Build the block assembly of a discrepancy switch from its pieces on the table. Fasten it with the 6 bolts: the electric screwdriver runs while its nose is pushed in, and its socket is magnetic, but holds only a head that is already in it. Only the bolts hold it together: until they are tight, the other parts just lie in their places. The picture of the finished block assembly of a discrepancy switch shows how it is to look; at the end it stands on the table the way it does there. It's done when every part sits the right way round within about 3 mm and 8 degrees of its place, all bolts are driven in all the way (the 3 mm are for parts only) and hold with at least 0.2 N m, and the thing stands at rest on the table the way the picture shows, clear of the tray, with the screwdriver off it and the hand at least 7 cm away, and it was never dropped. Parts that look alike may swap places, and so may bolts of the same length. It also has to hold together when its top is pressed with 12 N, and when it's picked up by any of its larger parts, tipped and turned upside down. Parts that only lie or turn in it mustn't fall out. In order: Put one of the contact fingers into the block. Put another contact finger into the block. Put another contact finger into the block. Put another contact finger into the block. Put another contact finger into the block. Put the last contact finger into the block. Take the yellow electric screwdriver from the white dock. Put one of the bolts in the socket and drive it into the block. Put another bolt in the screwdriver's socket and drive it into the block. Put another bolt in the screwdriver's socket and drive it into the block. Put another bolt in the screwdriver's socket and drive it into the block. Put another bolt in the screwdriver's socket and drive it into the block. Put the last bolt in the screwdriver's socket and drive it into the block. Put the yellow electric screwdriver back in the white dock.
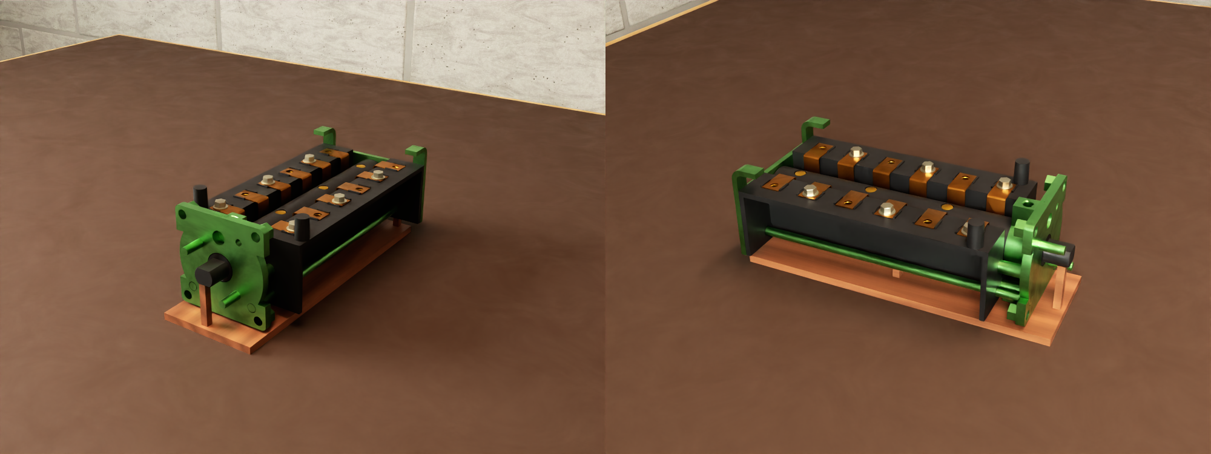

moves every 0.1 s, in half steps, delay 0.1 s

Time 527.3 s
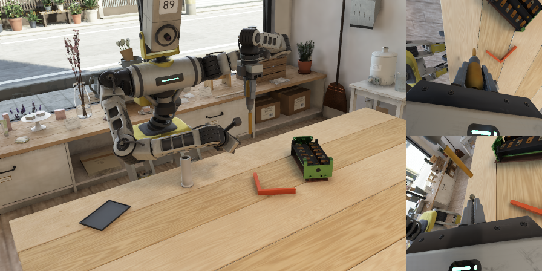C523 R524652595543544579572536441004e430641563 L537614609500600500539500408030e574579668

R553536545491482451500
R534530539492488467500
R522518534496494480500
R515506529
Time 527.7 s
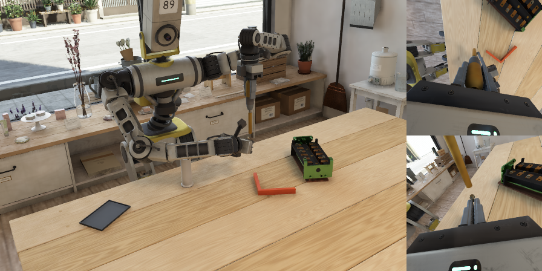C523 R535659605545532583587504451004e439646572 L537614609500600500539500408030e574579668

R510500519
hold
hold
hold
